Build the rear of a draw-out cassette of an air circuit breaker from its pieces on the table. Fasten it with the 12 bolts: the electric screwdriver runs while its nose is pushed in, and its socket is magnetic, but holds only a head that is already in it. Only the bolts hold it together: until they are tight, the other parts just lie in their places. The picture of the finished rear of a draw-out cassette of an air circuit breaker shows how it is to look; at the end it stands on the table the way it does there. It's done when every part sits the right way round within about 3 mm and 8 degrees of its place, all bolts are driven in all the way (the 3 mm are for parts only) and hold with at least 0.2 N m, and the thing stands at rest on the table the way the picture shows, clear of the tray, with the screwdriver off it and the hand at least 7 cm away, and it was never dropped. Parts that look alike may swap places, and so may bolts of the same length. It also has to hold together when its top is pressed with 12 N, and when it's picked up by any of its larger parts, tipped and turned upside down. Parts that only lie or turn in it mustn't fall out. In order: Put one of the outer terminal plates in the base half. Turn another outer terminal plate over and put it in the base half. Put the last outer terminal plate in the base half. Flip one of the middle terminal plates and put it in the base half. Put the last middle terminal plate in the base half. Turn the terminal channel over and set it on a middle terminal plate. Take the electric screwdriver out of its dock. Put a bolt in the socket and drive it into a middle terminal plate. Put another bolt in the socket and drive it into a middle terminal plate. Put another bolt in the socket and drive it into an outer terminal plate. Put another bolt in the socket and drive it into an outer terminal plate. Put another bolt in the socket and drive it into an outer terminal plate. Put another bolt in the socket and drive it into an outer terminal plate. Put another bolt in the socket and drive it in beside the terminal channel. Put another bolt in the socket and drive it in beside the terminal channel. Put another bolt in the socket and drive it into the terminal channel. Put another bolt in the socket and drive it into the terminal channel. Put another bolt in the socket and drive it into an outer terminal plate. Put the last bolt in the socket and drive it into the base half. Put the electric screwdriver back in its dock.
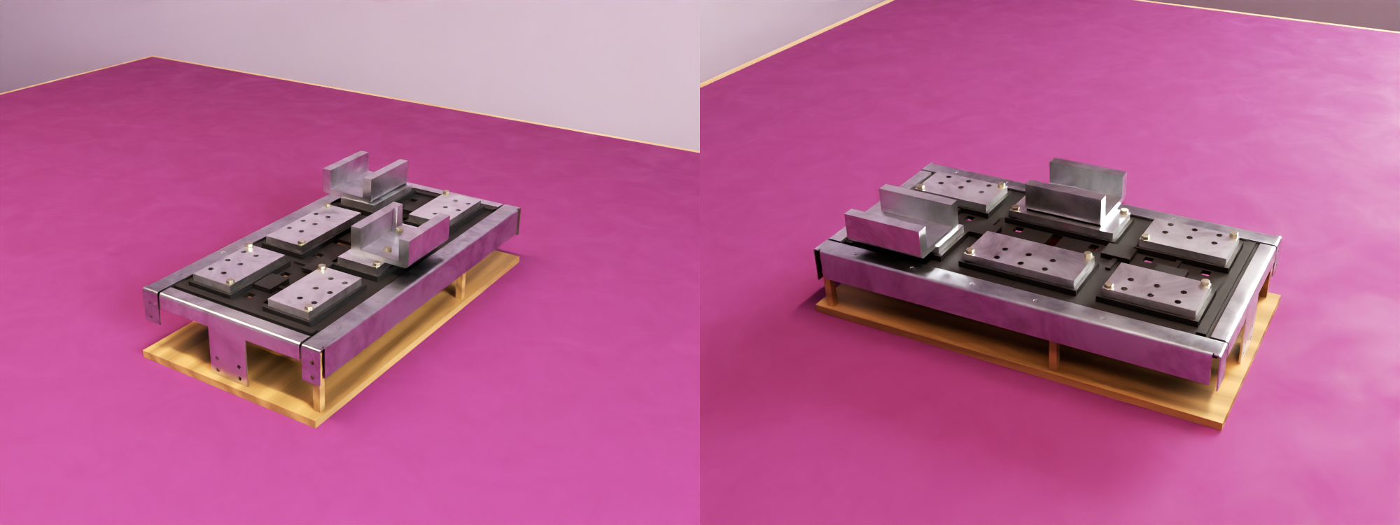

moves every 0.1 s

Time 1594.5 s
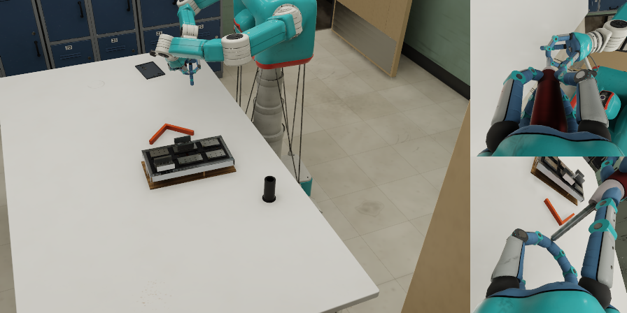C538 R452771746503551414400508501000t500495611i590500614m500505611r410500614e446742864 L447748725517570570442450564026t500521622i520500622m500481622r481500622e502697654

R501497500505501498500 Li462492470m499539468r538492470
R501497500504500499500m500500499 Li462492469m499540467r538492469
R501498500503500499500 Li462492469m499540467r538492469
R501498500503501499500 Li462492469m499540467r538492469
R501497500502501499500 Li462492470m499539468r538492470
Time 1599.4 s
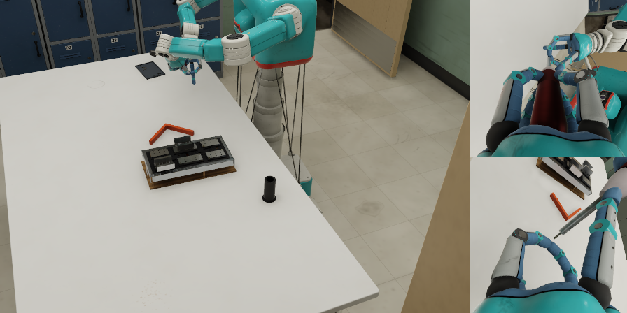C538 R453773749503556417401510503000t500495610i590500614m500505611r410500614e445741865 L447748725517570570442450564026t500521622i520500622m500481622r481500622e502697654

Li462492470m499539468r538492470
Li462492470m499539468r538492470
Li462492469m499540467r538492469
Li462492469m499540467r538492469
Li462492469m499540467r538492469
Li462492470m499539468r538492470
Li462492470m499539468r538492470
Li462492469m499540467r538492469
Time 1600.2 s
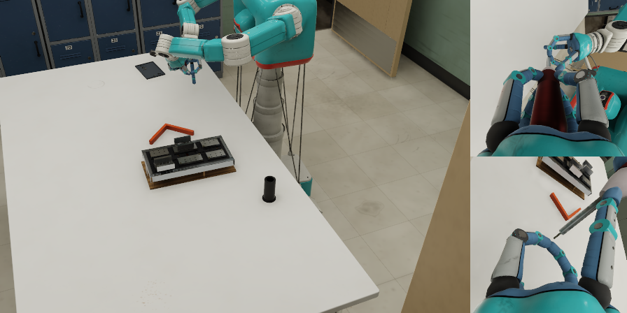C538 R453773749503556417401510503000t500495610i590500613m500505611r406500611e445741865 L447748725517570570442450564026t500521622i520500622m500481622r481500622e502697654

Li462492469m499540467r538492469
Li462492469m499540467r538492469
Li462492470m499539468r538492470
Li462492470m499539468r538492470
L501497500i462492469m499540467r538492469
R500497502t500499500i506500495m500500499r499500499e498495502 L501496499i462492469m499540467r538492469
R499496505500500499500t500497501m500503500r498500498 L500494496499500500500i462492469m499540467r538492469
R496495512503502498500t500493501i506500495m500507501 L501493488497499500500i462492470m499539468r538492470
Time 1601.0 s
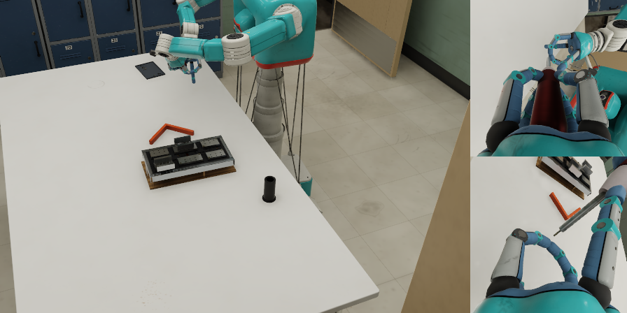C538 R453772750504556417401511503000t500494611i594500611m500505610r406500611e445739866 L447747724517570569442450565026t500521622i520500622m500481622r481500622e502696654

R492496519506504496500t500495501i503500498m500505501r497500497 L504493479495499500500i462492470m499539468r538492470
R485498526511506493500t500495500m500506500 L507493470492498501500i462492469m499540467r538492469
R480500532514508491500t500497500 L510495463488497501500i462492469m499540467r538492469
R476502536517511489500r498500498 L511496456486497501500i462492469m499540467r538492469
R473504538519513489500 L511498453485496501500i462492470m499539468r538492470e521483491
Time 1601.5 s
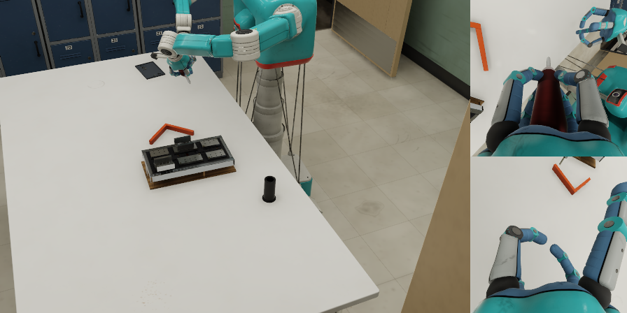C538 R444773765502572430405522520012t500487611i596500609m500513611r406500611e442729874 L450746706513582556440461570026t500521622i520500622m500481622r481500622e510690649

R472505539519514490500 L512499452485496501500i462492470m499539468r538492470
R473506539519515490500r498500498 L514499453485496501500i462492469m499540467r538492469
R473506537519516492500e497480505 L513499453484496502500i462492469m499540467r538492469
R473508536519516494500 L513499452484496502500i462492469m499540467r538492469
R474512535518516495500r498500498 L511499452485495502500i462492469m499539467r538492469
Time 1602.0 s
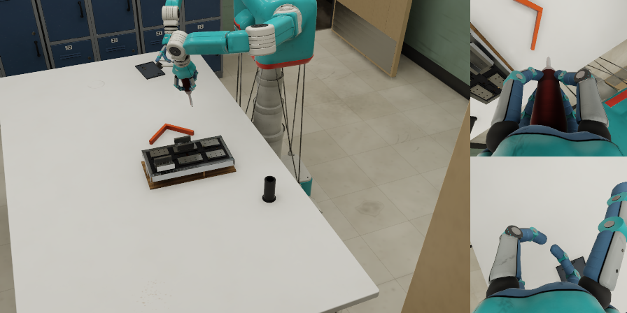C538 R428778786500591459420524554013t500487611i596500608m500513611r408500612e440718879 L456747679507595531435480573026t500521622i520500622m500481622r481500622e522683645

R476516535518516496500 L511500453485495503500i462492470m499539468r538492470
R476518534517516497500r496500496 L512499455485496503500i462492469m499540467r538492469
R477519533517516498500 L512500457486496503500i462492469m499540467r538492469
R480518530515515498500 L510504464488496502500i462492469m499540467r538492469e514495497
R483515526513512499500 L508508473491497502500i462492470m499539468r538492470
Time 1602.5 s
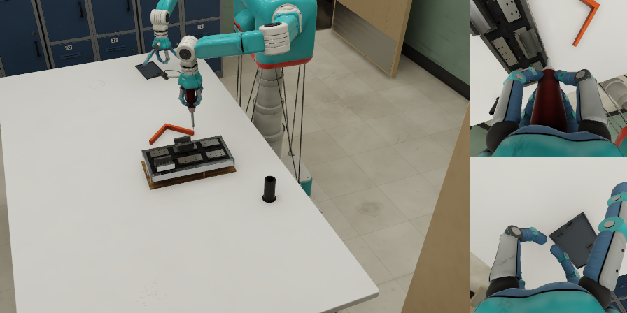C538 R415789805499599490442508581013t500487611i596500608m500513611r408500612e439717877 L462749654500600506429496570026t500521622i520500622m500481622r481500622e532681642

R488511520509508499500 L505511484494498502500i462492469m499539467r538492469
R493506512506505500500 L503512492i462492469m499540467r538492469
R497501506503503500500 L501508497499500500500i462492469m499540467r538492469
L501505499i462492469m499540467r538492469
L501501500i462492469m499539467r538492469
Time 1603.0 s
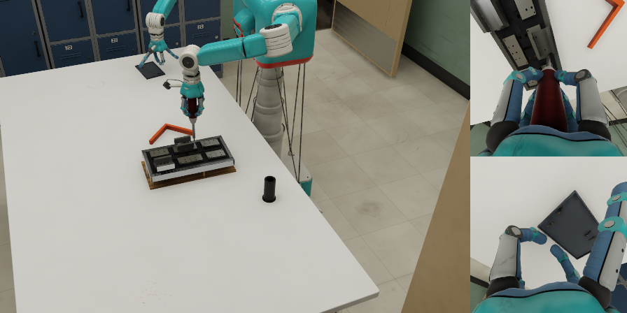C538 R411793812500600500449500586013t500487611i596500608m500513611r408500612e439717875 L463756649499600501428499569026t500521622i520500622m500481622r481500622e533682641

Li462492469m499539467r538492469
L501497501i462492469m499540467r538492469
Li462492469m499540467r538492469
Li462492469m499539467r538492469
Li462492470m499539468r538492470
Li462492469m499539467r538492469
Li462492469m499540467r538492469
Li462492469m499540467r538492469
Li462492469m499539467r538492469
Li462492470m499539468r538492470
Li462492470m499539468r538492470
Li462492469m499540467r538492469
Li462492469m499540467r538492469
Li462492469m499540467r538492469
Li462492470m499539468r538492470
Li462492470m499539468r538492470
Li462492469m499540467r538492469
Li462492469m499540467r538492469
Li462492469m499540467r538492469
Li462492470m499539468r538492470
Li462492470m499539468r538492470
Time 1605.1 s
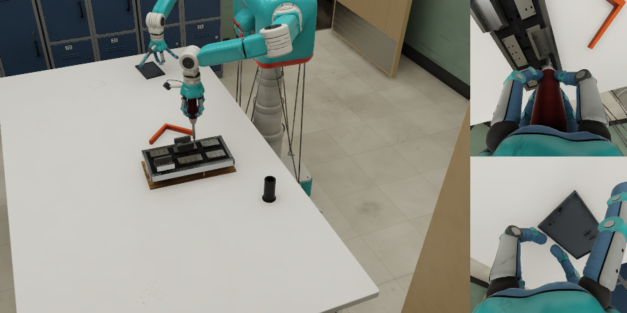C538 R411793812500600500449500586013t500487611i596500608m500513611r408500612e439717875 L463756649499600501428499569026t500521622i520500622m500481622r481500622e533682641

Li462492470m499540468r538492470
Li462492469m499540467r538492469
Li462492469m499540467r538492469
Li462492470m499539468r538492470
Li462492470m499539468r538492470
Li462492470m499539468r538492470
Li462492469m499540467r538492469
Li462492469m499540467r538492469
Li462492470m499539468r538492470
Li462492470m499539468r538492470
Li462492470m499539468r538492470
Li462492469m499540467r538492469
Li462492469m499540467r538492469
Li462492470m499539468r538492470
Li462492470m499539468r538492470
Li462492470m499539468r538492470
Li462492470m499540468r538492470
Li462492470m499540468r538492470
Li462492470m499540468r538492470
Li462492470m499539468r538492470
Li462492470m499539468r538492470
Li462492470m499539468r538492470
Li462492470m499540468r538492470
Li462492470m499540468r538492470
Li462492470m499539468r538492470
Li462492470m499539468r538492470
Li462492470m499539468r538492470
Li462492470m499540468r538492470
Li462492470m499540468r538492470
Li462492470m499539468r538492470
Li462492470m499539468r538492470
Li462492470m499539468r538492470
Li462492470m499540468r538492470
Li462492470m499540468r538492470
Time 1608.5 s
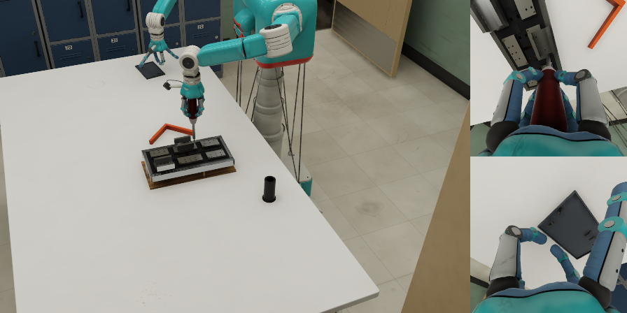C538 R411793812500600500449500586013t500487611i596500608m500513611r408500612e439717875 L463756649499600501428499569026t500521622i520500622m500481622r481500622e533682641

Li462492470m499539468r538492470
Li462492470m499539468r538492470
Li462492470m499539468r538492470
Li462492470m499540468r538492470
Li462492470m499540468r538492470
Li462492470m499539468r538492470
Li462492470m499539468r538492470
Li462492470m499539468r538492470
Li462492470m499540468r538492470
Li462492470m499540468r538492470
L501498500i462492470m499539468r538492470
L501500500i462492470m499539468r538492470
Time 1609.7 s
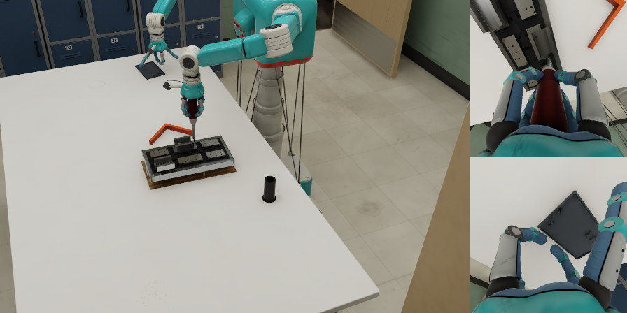C538 R411793812500600500449500586013t500487611i596500608m500513611r408500612e439717875 L463756649499600501428499569026t500521622i520500622m500481622r481500622e533682641

L501501501i462492470m499539468r538492470
L501501501i462492470m499540468r538492470
L501500500i462492470m499540468r538492470
L501500500i462492470m499539468r538492470
L501500501i462492470m499539468r538492470
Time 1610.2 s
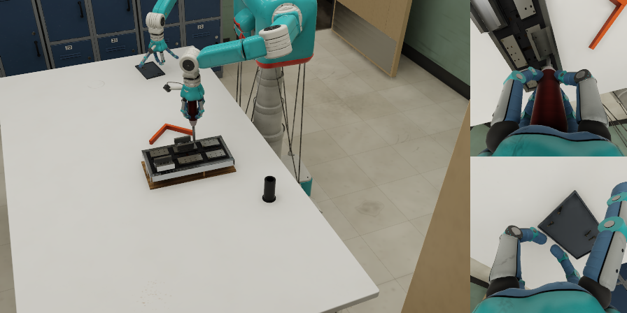C538 R411793812500600500449500586013t500487611i596500608m500513611r408500612e439717875 L463758649499600501428499569026t500521622i520500622m500481622r481500622e533683641

L501500501i462492470m499539468r538492470
R500499500 L501502501i462492470m499539468r538492470
R501499500 L501498500i462492470m499539469r538492470
R501498500 Li462492470m499539469r538492470
L501498500i462492470m499540468r538492470
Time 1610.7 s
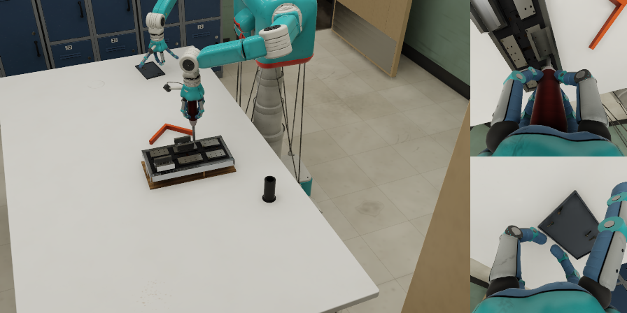C538 R411793812500600500449500586013t500487611i596500608m500513611r408500612e439717875 L463758649499600501428499569026t500521622i520500622m500481622r481500622e533683641

Li462492470m499540468r538492470
Li462492470m499539468r538492470
Li462492470m499539468r538492470
Li462492470m499539468r538492470
Li462492470m499539468r538492470
Li462492470m499539468r538492470
Li462492470m499539468r538492470
Li462492470m499539468r538492470
Li462492470m499539468r538492470
Li462492470m499539468r538492470
Li462492470m499539468r538492470
Li462492470m499539468r538492470
Li462492470m499539468r538492470
Li462492470m499539468r538492470
Li462492470m499539468r538492470
Li462492470m499539468r538492470
Li462492470m499539468r538492470
Li462492470m499539468r538492470
Li462492470m499539468r538492470
Li462492470m499539468r538492470
Li462492470m499539468r538492470
Li462492470m499539468r538492470
Li462492470m499539468r538492470
Li462493470m499539468r538492470
Li462493470m499539468r538492470
Li462493470m499539468r538492470
Li462493470m499539468r538492470
Li462493470m499539468r538492470
Li462493470m499539468r538492470
Li462493470m499539468r538492470
Li462493470m499539468r538492470
Li462493470m499539468r538492470
Li462493470m499539468r538492470
Li462493470m499539468r538492470
Li462493470m499539468r538492470
Li462493470m499539468r538492470
Li462493470m499539468r538492470
Li462493470m499539468r538492470
Li462493470m499539468r538492470
Li462493470m499539468r538492470
Li462493470m499539468r538492470
Li462493470m499539468r538492470
Li462493470m499539468r538492470
Li462493470m499539468r538492470
Li462493470m499539468r538492470
Li462493470m499539468r538492470
Li462493470m499539468r538492470
Li462493470m499539468r538492470
Li462493470m499539468r538492470
Li462493470m499539468r538492470
Li462493470m499539468r538492470
Li462493470m499539468r538492470
Li462493470m499539468r538492470
Li462493470m499539468r538492470
Li462493470m499539468r538493470
Li462493470m499539468r538493470
Li462493470m499539468r538493470
Li462493470m499539468r538493470
Li462493470m499539468r538493470
Li462493470m499539468r538493470
Li462493470m499539468r538493470
Li462493470m499539468r538493470
Li462493470m499539468r538493470
Li462493470m499539468r538493470
Li462493470m499539468r538493470
L501499500i462493470m499539468r538493470
L501500500i462493470m499539468r538493470
L501501500i462493469m499539468r538493469
L501502500i462493469m499539468r538493469
L501503500i462493470r538493470
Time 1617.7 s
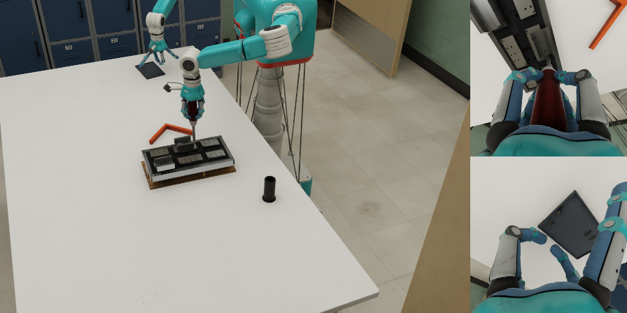C538 R411793812500600500449500586013t500487611i596500608m500513611r408500612e439717875 L463758649499600501428499569026t500521622i520500622m500481622r481500622e533683641

L501498500i462493470m499539469r538493470
Li462493470m499539469r538493470
Li462493469m499540467r538493469
Li462493469m499540467r538493469
Li462493470m499539468r538493470
Li462493469m499539468r538493469
Li462493470m499539468r538493470
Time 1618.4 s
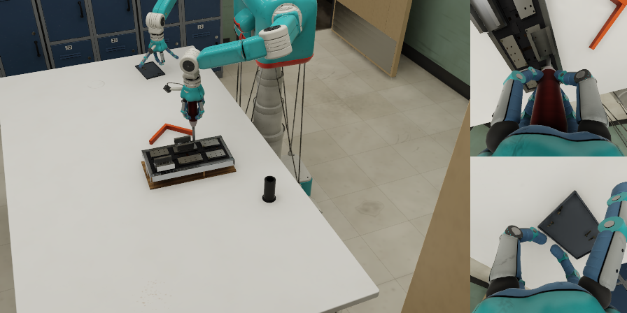C538 R411793812500600500449500586013t500487611i596500608m500513611r408500612e439717875 L463759649499600501428499569026t500521622i520500622m500481622r481500622e533683641

Li462493470m499540468r538493470
Li462493470m499540468r538493470
Li462493470m499539468r538493470
Li462493470m499540468r538493470
Li462493469m499540467r538493469
Li462493469m499540467r538493469
Li462493470m499539468r538493470
Li462493470m499539468r538493470
Li462493470m499540468r538493470
Li462493469m499540467r538493469
Li462493469m499540467r538493469
Li462493470m499539468r538493470
Li462493470m499539468r538493470
Li462493470m499540468r538493470
Li462493469m499540467r538493469
Li462493469m499540467r538493469
Li462493470m499539468r538493470
Li462493470m499539468r538493470
Li462493470m499540468r538493470
Li462493469m499540467r538493469
Li462493469m499540467r538493469
Li462493470m499539468r538493470
Li462493470m499539468r538493470
Li462493470m499540468r538493470
Li462493469m499540467r538493469
Li462493469m499540467r538493469
Li462493470m499539468r538493470
Li462493470m499539468r538493470
Li462493470r538493470
Li462493469m499540467r538493469
Li462493469m499540467r538493469
Li462493470m499540468r538493470
Li462493470m499539468r538493470
Li462493470m499539468r538493470
Li462493469m499540467r538493469
Lt500475484i462493469m499540467r538493469
Li462493470r538493470
Li462493470m499539468r538493470
Li462493470r538493470
Li462493469m499540467r538493469
Li462493470m499540467r538493470
Li462493469m499540467r538493469
Li462493470r538493470
Li462493470m499539468r538493470
Li462493470m499539468r538493470
Li462493469m499540467r538493469
Li462493470m499540467r538493470
Li462493470r538493470
Li462493470m499539468r538493470
Li462493470m499539468r538493470
Li462493469m499540467r538493469
Li462493470m499540467r538493470
Li462493470m499540467r538493470
Li462493470r538493470
Li462493470r538493470
Li462493470m499539468r538493470
Li462493470m499539468r538493470
Li462493470m499540467r538493470
Li462493470m499540467r538493470
Li462493469m499540467r538493469
Li462493470r538493470
L501498501i462493470r538493470
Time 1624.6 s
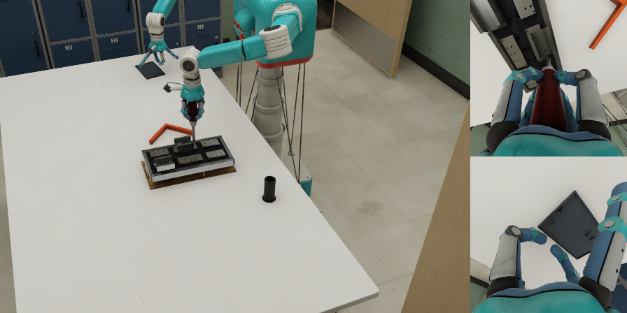C538 R411793812500600500449500586013t500487611i596500608m500513611r408500612e439717875 L463759649499600501428499569026t500521622i520500622m500481622r481500622e533683641

L501499501i462493470m499539468r538493470
L501500501i462493470m499539468r538493470
L501500500i462493470m499540467r538493470
L501499500i462493470m499540467r538493470
L501499501i462493469m499540467r538493469
